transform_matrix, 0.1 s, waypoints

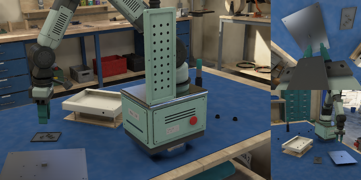R 132 411 183, 5 10 -99, 89 -46 0, 30. Camera -847 588 608, 82 -46 -34, -50 -86 -5
matrix: 0.455 0.889 0.049 0.132 0.884 -0.458 0.097 0.411 0.108 -0.001 -0.994 0.183; gripper: 0.030

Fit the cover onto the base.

matrix: 0.359 0.932 0.044 0.100 0.926 -0.362 0.108 0.433 0.117 0.001 -0.993 0.165
